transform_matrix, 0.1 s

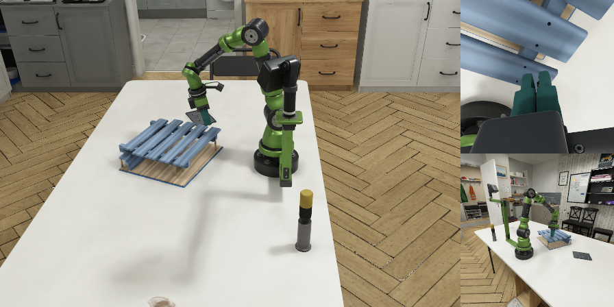R 271 -111 130, -20 -6 -98, 26 -96 0, 6. Camera 27 1501 971, 8 -85 -52, -100 -8 -3
matrix: 0.943 0.263 -0.204 0.271 0.257 -0.965 -0.059 -0.111 -0.212 0.003 -0.977 0.130; gripper: 0.006

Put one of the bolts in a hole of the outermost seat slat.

matrix: 0.923 0.263 -0.282 0.268 0.253 -0.965 -0.073 -0.088 -0.292 -0.004 -0.957 0.124; gripper: 0.000
